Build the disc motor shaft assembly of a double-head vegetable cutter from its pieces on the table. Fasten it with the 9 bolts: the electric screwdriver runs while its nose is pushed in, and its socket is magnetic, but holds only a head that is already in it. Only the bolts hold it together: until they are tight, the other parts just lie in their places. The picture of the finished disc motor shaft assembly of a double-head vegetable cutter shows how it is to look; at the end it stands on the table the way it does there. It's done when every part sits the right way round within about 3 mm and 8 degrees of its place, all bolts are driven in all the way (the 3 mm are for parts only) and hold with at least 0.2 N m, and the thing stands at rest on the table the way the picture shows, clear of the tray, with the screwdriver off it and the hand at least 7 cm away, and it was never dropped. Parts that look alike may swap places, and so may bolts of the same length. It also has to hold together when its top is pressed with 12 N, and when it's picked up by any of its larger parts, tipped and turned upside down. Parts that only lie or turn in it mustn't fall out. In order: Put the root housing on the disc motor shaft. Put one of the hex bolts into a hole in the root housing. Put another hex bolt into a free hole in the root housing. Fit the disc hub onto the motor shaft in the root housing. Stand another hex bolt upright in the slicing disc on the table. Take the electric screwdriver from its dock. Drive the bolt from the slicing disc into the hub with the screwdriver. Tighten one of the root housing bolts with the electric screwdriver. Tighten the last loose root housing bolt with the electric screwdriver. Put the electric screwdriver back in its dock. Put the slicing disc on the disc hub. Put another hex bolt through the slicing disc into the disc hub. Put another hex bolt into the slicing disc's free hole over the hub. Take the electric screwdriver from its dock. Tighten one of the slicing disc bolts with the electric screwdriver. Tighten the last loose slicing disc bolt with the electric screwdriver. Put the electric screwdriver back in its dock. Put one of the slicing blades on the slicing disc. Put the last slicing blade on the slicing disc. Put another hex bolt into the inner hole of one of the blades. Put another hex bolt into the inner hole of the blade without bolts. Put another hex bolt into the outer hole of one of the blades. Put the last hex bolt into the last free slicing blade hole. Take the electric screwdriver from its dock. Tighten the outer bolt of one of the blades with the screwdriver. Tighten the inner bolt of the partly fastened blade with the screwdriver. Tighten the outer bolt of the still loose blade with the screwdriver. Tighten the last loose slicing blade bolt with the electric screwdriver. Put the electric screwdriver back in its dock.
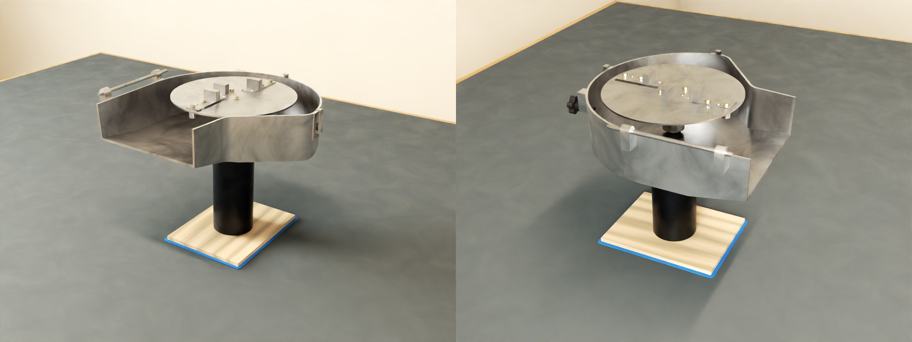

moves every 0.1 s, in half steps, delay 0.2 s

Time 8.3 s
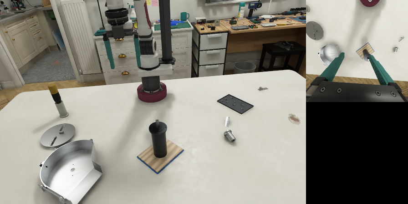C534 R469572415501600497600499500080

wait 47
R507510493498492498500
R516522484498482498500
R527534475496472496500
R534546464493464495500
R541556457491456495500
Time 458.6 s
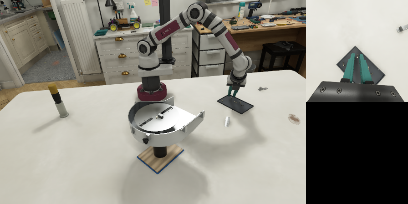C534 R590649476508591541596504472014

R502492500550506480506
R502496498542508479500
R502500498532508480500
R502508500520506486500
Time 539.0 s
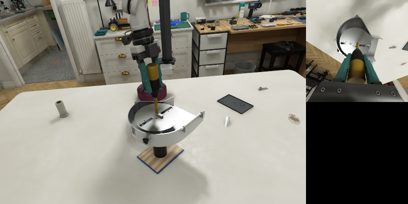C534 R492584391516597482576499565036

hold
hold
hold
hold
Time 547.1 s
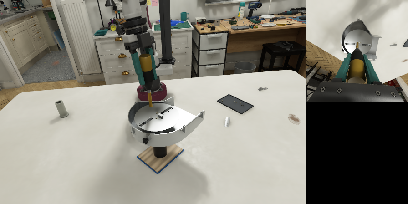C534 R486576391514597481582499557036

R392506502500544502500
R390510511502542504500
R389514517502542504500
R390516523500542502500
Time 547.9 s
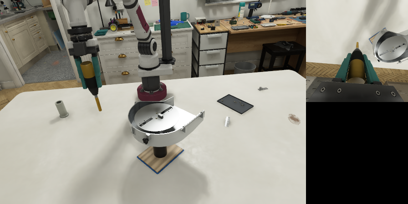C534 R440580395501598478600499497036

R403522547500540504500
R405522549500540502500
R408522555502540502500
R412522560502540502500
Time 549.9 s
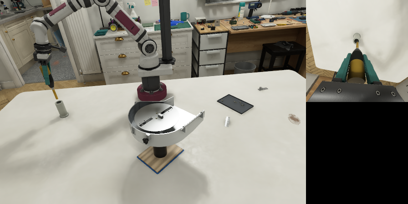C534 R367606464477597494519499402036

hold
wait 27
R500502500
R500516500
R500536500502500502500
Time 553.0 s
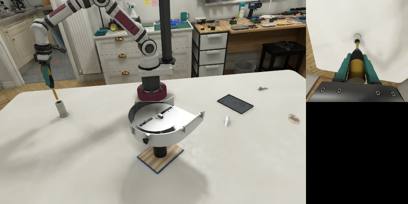C534 R366606464477597495518499402036

R502554500
R500564500500500500500
R500566502
R500564502
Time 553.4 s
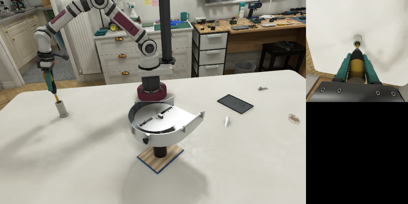C534 R366616464477597496518500402036

R500552500
R502536502
R502518502
hold
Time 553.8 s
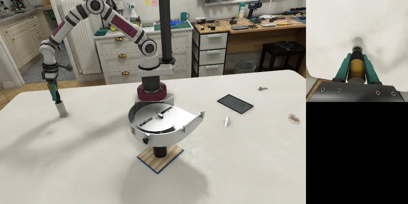C534 R366629464477597495518500402036

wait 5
R500498500500500500520
R500500500
hold
hold
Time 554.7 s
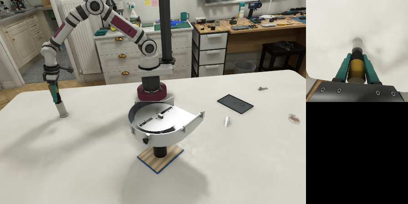C534 R366631464477597495518499402036

hold
hold
hold
hold
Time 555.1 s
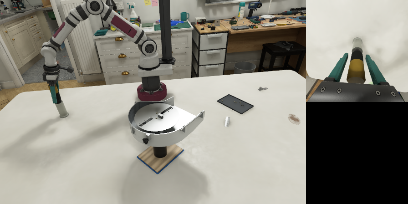C534 R366631464477597495518499402056

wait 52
R500494502
R504478502
R508456501
R512434501
R520420500
R534414498500498498500
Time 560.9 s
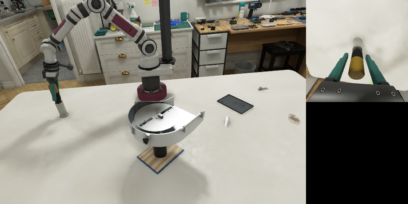C534 R367625465476597495518499402056

R553420490499496494500
R573440473501492492500
R586460460503484490500
R591478447505474489500
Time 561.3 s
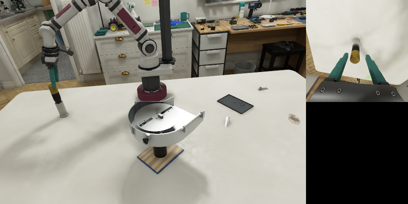C534 R373610464477597494519499402056

R592488441509468489504
R594492441511464491500
R596494445513460490500
R595496447515456490497
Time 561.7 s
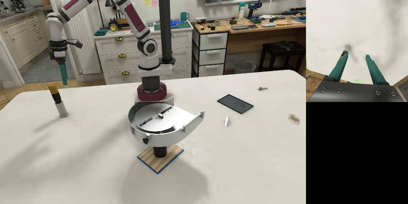C534 R394601453484599495536501407057

R595498449515452492500
R599500452515450494500
R602502456518448496500
R602502460520444498500
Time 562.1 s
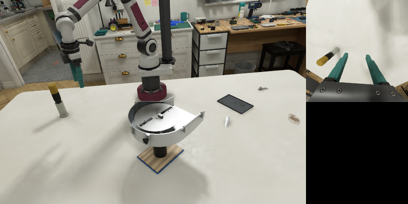C534 R414600442489599502564509423057

R601500464520442500500
R595500469520442502500
R591502471520442502500
R586506474519442504500
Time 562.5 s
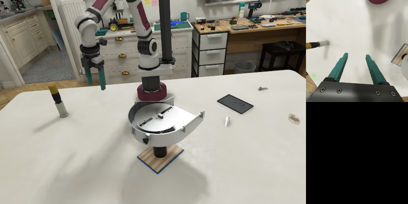C534 R435599434485598512589519458057

R582508476519442506500
R582504476519442508500
R582502476517440510500
R580504479518440512500
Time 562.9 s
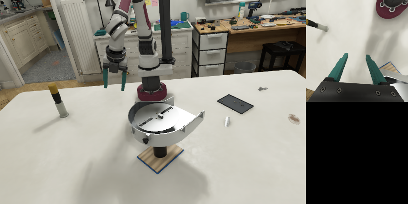C534 R453600429473595518596527502057

R580504481518442512500
R580502481516442514500
R582504480514442517500
R586506482512442517500
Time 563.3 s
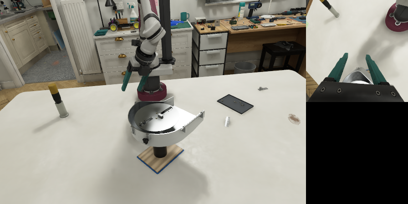C534 R470600424456588515582533547057

R591506483512442517500
R593508487512442519500
R597510489510442519500
R600512492508442519500
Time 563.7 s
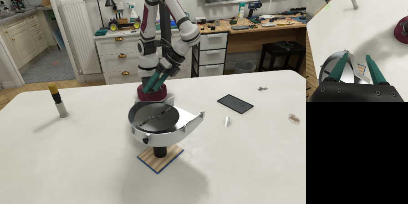C534 R488600419440580501549536580057

R604516496506442521500
R607520502506444521500
R606522508505446522500
R604524514505448522500
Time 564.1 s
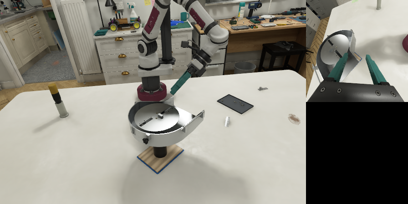C534 R509602417431569478504534594057

R601528519505450522500
R599532521502450520500
R598536525500452520500
R596540529500452520500
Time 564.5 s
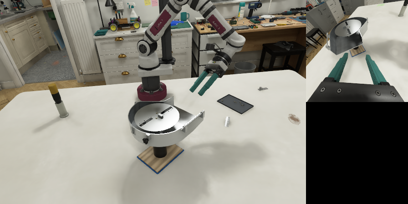C534 R532606419433558454463528589057

R592546532500454520500
R589556536500456520500
R585566537500460520500
R576576531500462520500
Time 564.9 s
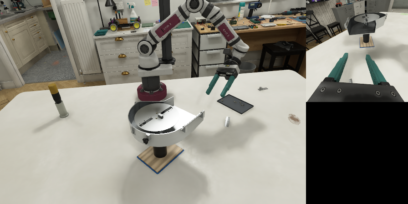C534 R553615424444548432431519570057

R559584523502468518500
R538584512504476514500
R520576502505484509500
R510560499505490506500
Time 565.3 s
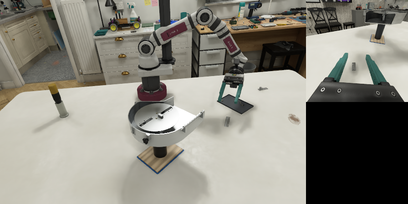C534 R569630431457540419413507549057

R504540498502494504500
R502520500
hold
hold
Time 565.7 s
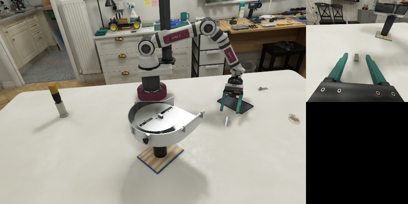C534 R572643431461539417409501543057

hold
hold
hold
hold
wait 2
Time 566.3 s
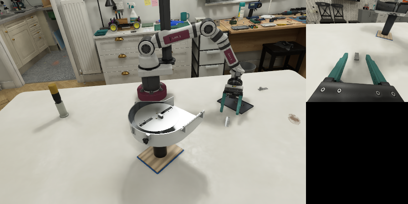C534 R572644431462539417409500542057

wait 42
R498502498500500500475
R495512493
R494520487
R492526483
R490526483
R492520487
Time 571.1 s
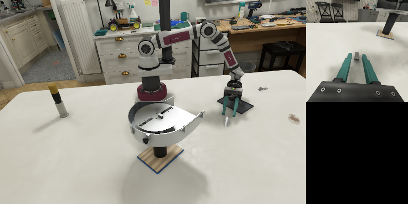C534 R571647429462539417409500542032

R497516490
hold
hold
R500500500500500500468
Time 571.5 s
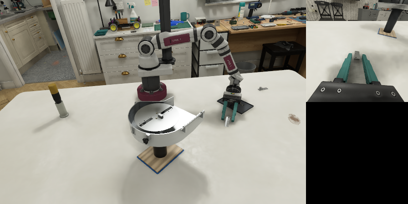C534 R570651426461539417409500542032

hold
hold
hold
hold
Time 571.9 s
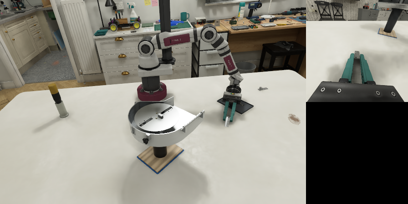C534 R570651426461539417409501542017

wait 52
R500498500502502500500
R498492500506504495500
R498486502509504489500
R500484500512506481500
R502486498517510474500
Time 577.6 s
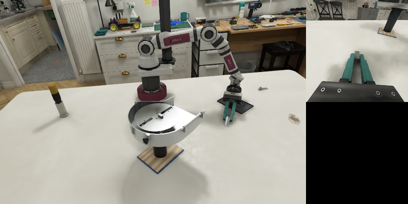C534 R570650426461541418410501543017

R500488496522514467500
R499490494526516461500
R502490496527516459500
R502488498527516459500
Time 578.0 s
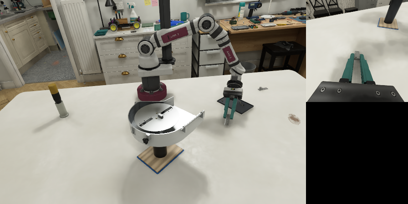C534 R569648425466558426414512550017

R504488500525516457500
R506490499523516455500
R506490501523518457500
R506490503523518457500
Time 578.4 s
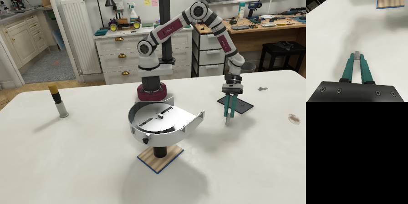C534 R569646425481580444428527564017

R506492503523518455500
R506494501523518455500
R506496501521518455500
R506498501521518455500
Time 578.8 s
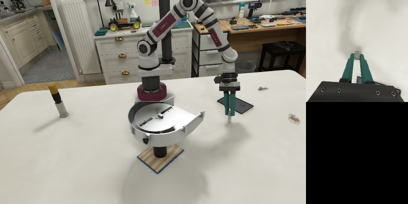C534 R570645425504591460449536578017

R506502501523518455500
R504504500521518457500
R502506500521520457500
R500506500521520457500
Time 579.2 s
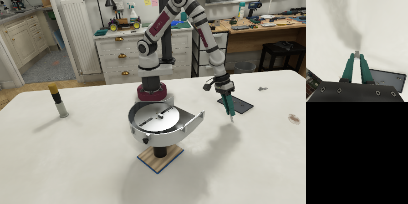C534 R572645426531591472473536589017

R498506498519520458500
R496504498519520459500
R492504499517518460500
R492504497517518460500
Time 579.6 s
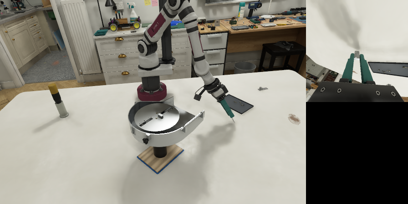C534 R572647426555581479498526597017

R489502495516518462500
R488502497514516466500
R490506499511510473500
R494510501510506479500
